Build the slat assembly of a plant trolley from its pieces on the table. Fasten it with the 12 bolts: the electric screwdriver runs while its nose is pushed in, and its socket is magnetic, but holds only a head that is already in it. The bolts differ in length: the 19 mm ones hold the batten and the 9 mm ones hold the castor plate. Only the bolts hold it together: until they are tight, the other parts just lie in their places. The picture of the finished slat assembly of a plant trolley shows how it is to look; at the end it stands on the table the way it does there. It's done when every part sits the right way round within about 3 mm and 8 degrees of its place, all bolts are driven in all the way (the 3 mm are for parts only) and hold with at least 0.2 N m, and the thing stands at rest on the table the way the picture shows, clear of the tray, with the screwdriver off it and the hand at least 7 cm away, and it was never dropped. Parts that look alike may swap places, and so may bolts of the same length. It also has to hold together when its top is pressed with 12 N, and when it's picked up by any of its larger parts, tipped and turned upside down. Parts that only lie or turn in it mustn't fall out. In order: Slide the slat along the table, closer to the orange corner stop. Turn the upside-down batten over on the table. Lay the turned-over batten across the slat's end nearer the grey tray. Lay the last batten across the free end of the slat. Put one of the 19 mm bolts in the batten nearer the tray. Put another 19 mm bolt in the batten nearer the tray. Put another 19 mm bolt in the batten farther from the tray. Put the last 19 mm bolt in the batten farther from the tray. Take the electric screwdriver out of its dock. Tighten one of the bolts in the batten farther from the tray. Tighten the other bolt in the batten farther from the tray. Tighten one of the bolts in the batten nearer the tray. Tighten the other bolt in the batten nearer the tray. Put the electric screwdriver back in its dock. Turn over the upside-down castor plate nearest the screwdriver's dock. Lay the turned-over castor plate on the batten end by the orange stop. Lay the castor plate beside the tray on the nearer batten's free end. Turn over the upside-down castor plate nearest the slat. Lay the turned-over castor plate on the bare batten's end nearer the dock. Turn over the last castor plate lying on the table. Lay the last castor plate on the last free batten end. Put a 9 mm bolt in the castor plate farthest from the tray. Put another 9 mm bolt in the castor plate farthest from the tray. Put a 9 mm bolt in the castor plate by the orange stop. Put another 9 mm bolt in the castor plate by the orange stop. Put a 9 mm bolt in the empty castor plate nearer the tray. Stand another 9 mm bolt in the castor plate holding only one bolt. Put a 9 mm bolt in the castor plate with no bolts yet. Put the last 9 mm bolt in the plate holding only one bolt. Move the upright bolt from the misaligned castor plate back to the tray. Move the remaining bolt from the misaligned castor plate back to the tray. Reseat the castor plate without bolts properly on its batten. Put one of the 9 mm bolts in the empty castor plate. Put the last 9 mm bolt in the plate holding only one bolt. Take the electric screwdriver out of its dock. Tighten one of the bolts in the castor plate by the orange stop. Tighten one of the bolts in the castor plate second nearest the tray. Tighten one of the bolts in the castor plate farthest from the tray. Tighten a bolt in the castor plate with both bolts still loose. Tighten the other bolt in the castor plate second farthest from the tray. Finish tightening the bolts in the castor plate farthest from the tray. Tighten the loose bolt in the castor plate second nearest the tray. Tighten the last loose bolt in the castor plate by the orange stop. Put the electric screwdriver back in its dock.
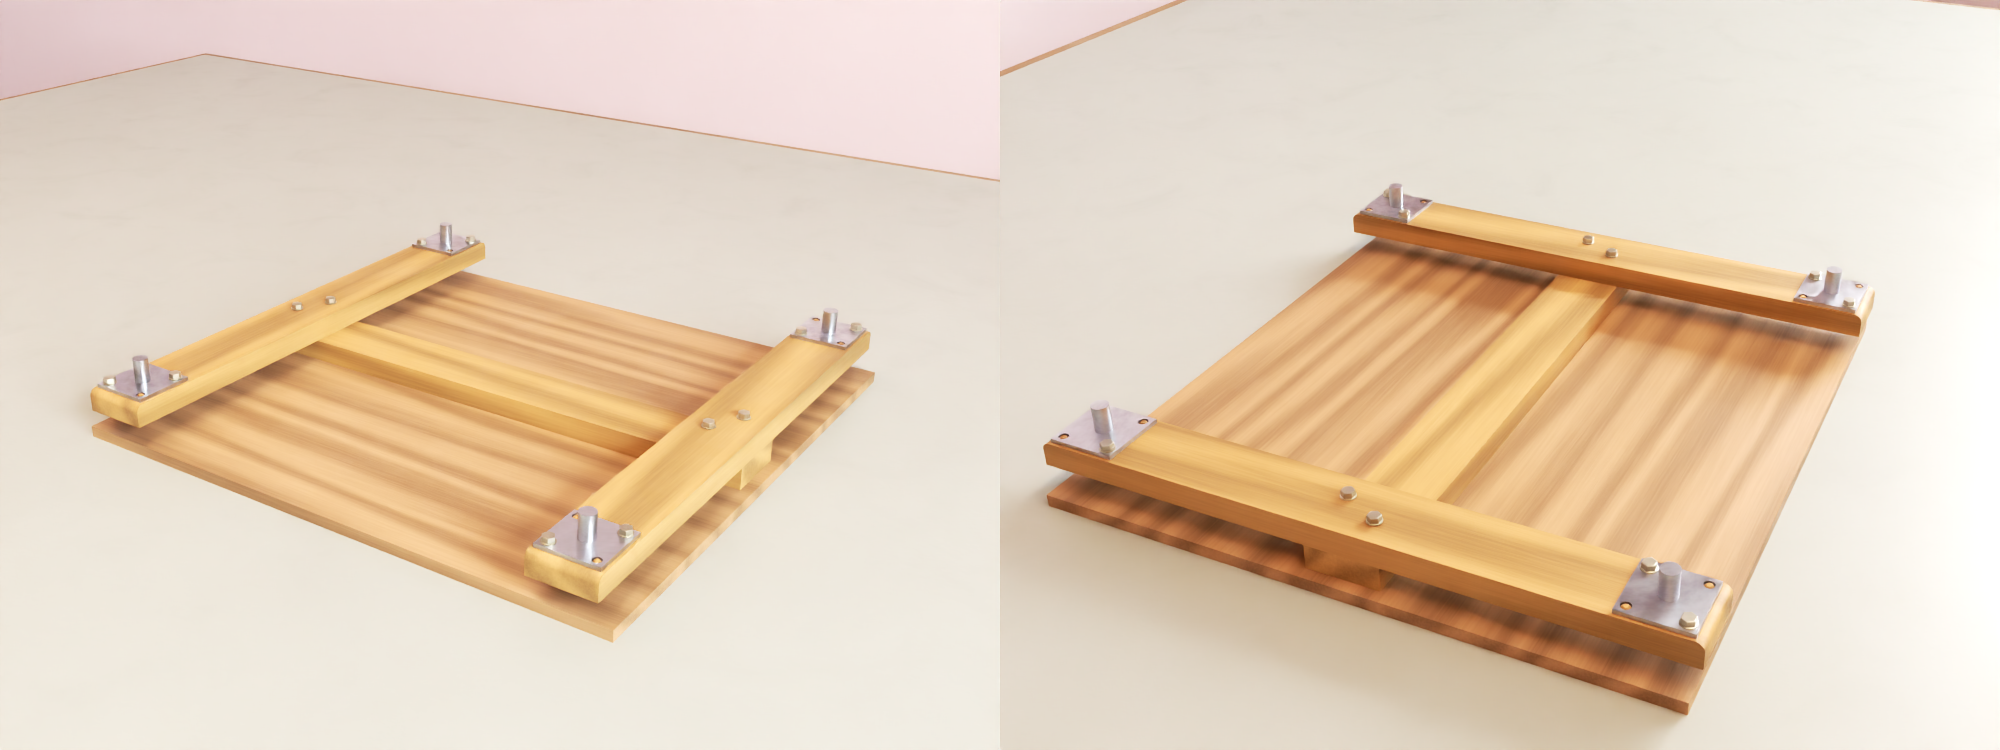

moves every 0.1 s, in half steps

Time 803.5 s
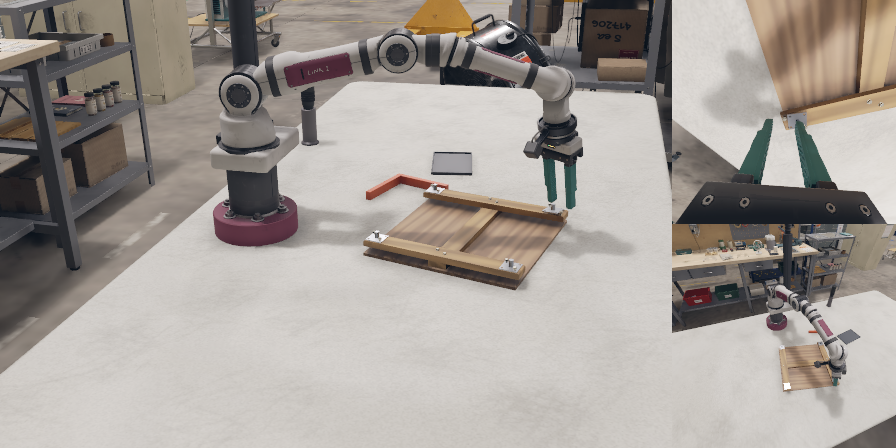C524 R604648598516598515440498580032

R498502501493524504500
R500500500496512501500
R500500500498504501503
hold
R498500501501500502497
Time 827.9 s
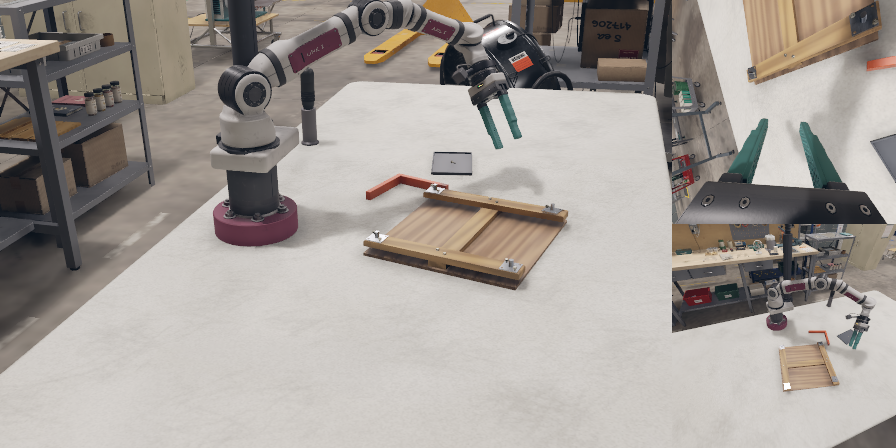C524 R589634650528581448448558562046

R517498455519548481500
R515500453519548481500
R515504453519548481500
R517504453519548481500
R517506453519548481500
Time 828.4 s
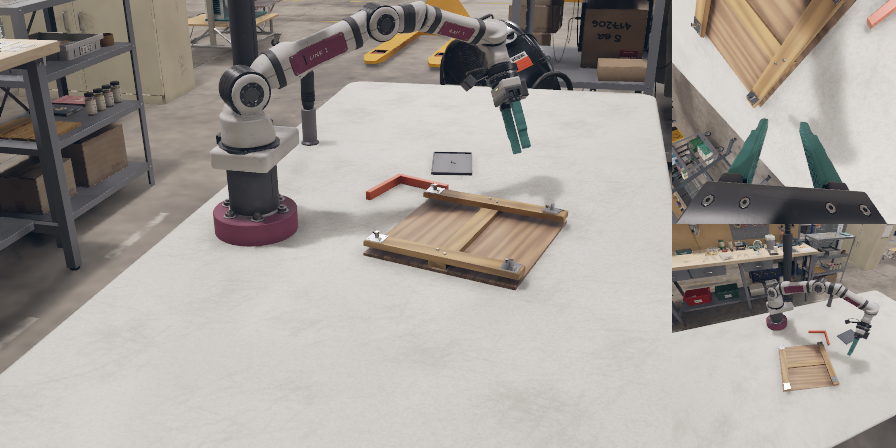C524 R593634637520586453491549587046

R515506453517550482500
R514508452517550482500
R514510452517550480500
R513512450517550482500
R512512450515550483500
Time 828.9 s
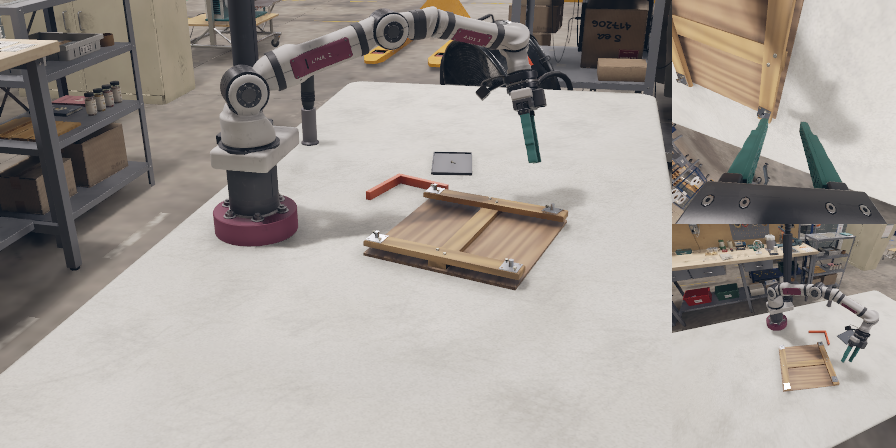C524 R597637624514591460540532586046

R512514450515550483500
R512514452515550483500
R510518453515550483500
R510522451515550483500
R510524453514548485500
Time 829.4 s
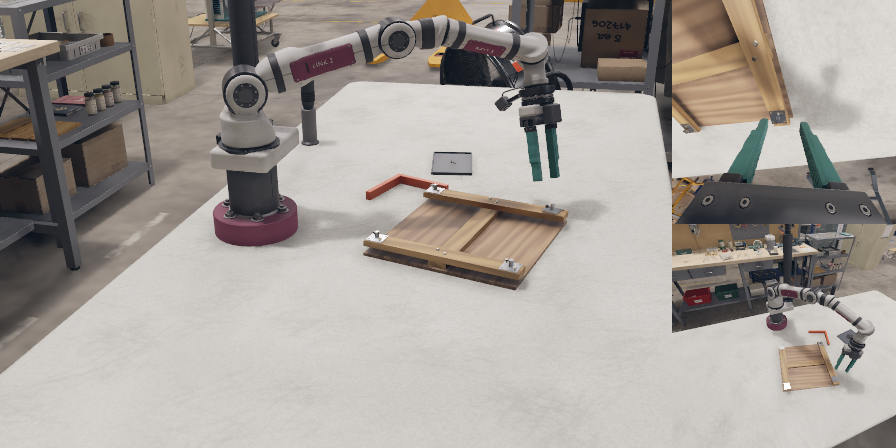C524 R600641611511594468579511560046

R510526457512544486500
R508524464509536489500
R506520473506524492500
R503512484505514494500
hold
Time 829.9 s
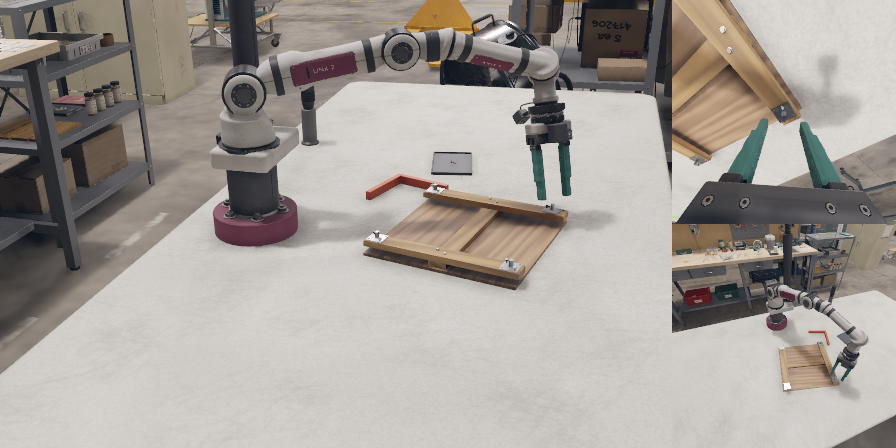C524 R602647603510596473593500536046

hold
hold
hold
R500500500
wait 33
R500500500500502500503
R499500503502506499500
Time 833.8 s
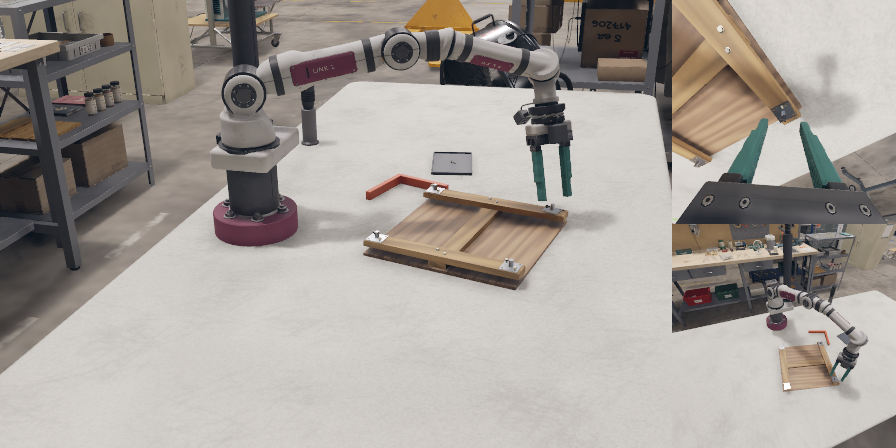C524 R602647603511596473594499534046

R499502504506512498496
R498504507510522497500
R497504509514532498489
R493506513518538496500
R494506514520542496497
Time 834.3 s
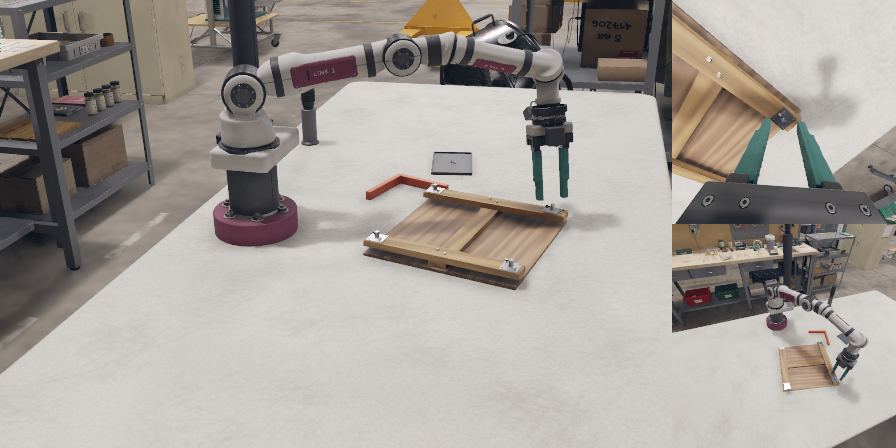C524 R601648605507598482599494508035

R494506514520540496500
R497504511516534497500
R498502507511524496500
R497502505508516498500
R499500503
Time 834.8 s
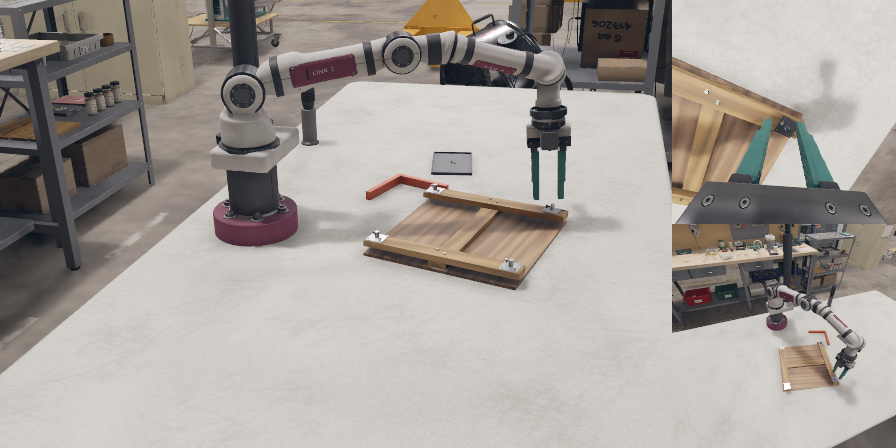C524 R600649608506599492598492483035

R501500502502502499503
R500500500500500500500
hold
R500500500500500500496
hold
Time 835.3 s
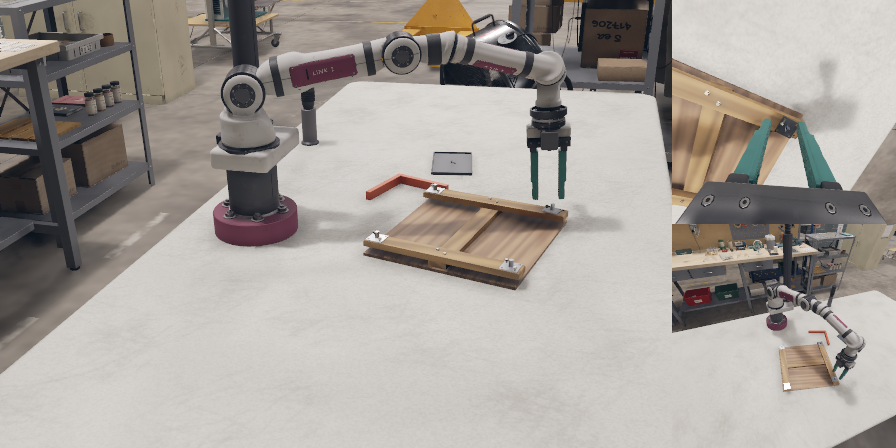C524 R600649608506600492598492483036

hold
hold
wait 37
R500500500500500500490
R500502500
R500504500500500500483
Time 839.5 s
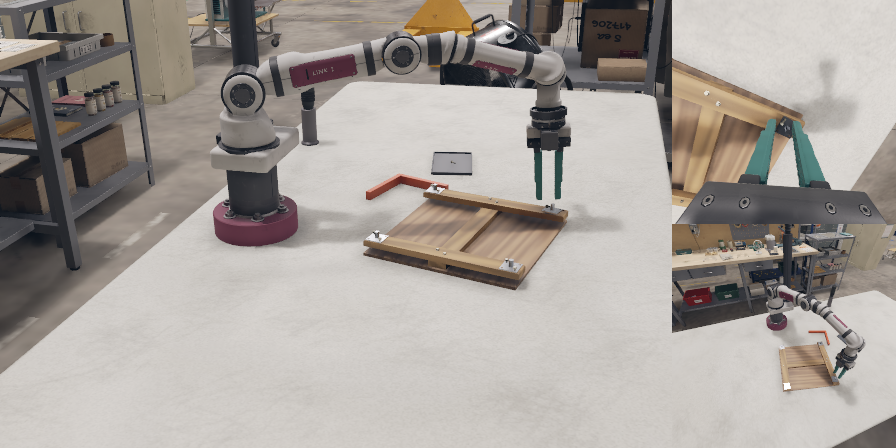C524 R600649608506600492598492483017

R500506500
R501506502500502500500
hold
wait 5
R499502498
R499504498
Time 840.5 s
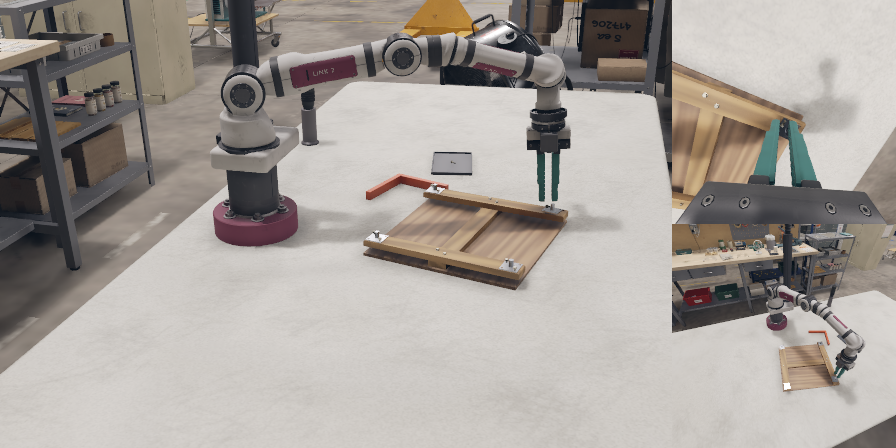C524 R600650608506600492598492482012

R500504500
R500506500
R500508500
R500508500
R500506500
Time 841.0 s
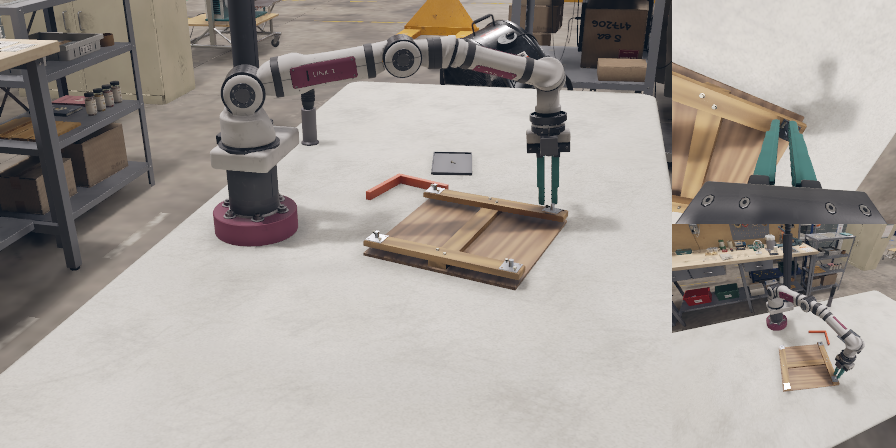C524 R600652608506600492598492482012

R500506500
R500506500
R498506501
hold
R500502500
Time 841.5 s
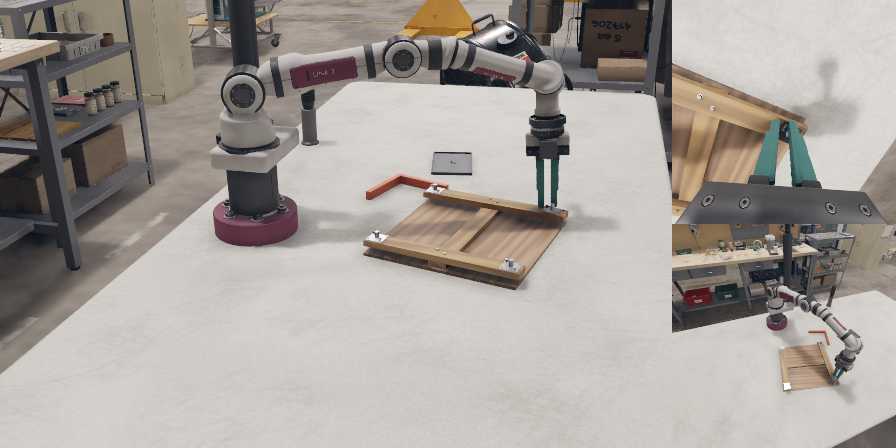C524 R600653608506599492598492482012

hold
R500500500
hold
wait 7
R500500500500500500487
hold
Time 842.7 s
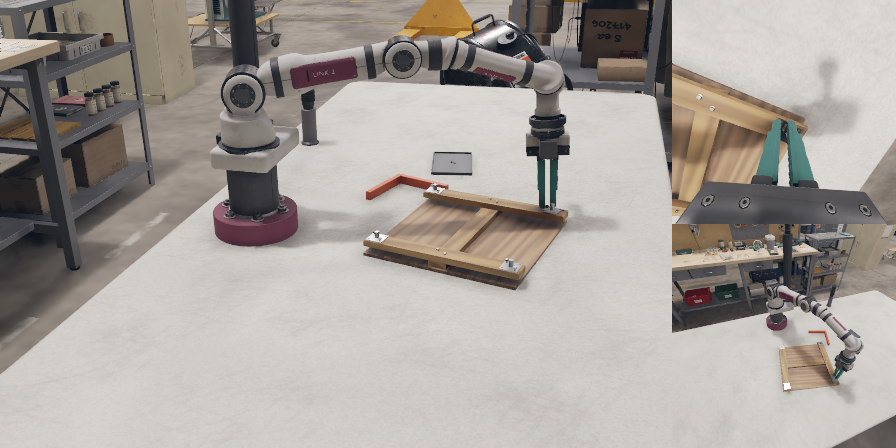C524 R600653608506599492598492482006

hold
hold
hold
hold
hold
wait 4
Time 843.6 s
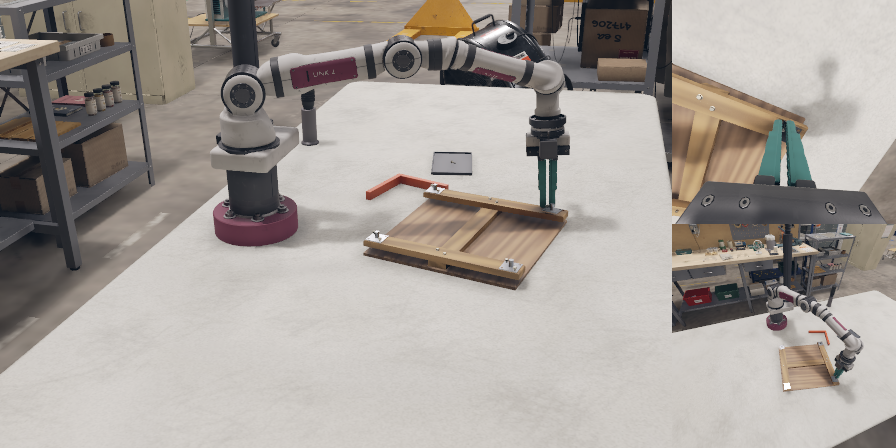C524 R600653608506599492598492482006

hold
hold
hold
hold
hold
R500498500
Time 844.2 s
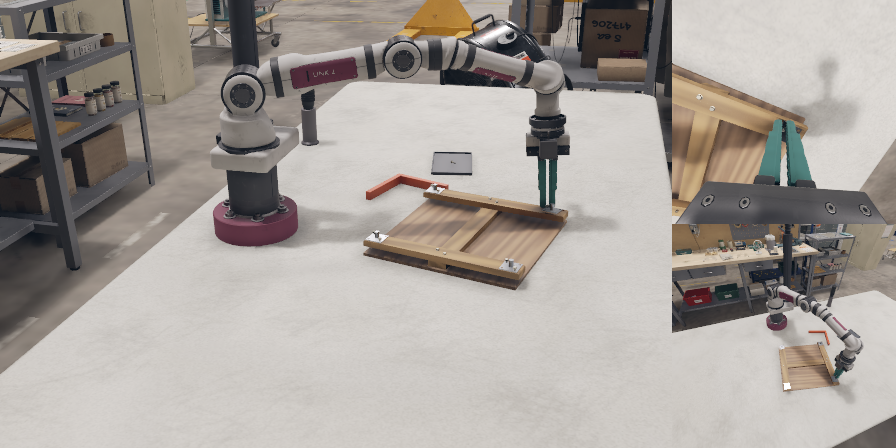C524 R600653608506599492598492482006

hold
R500494500
R500490500
R500486500
R500484500
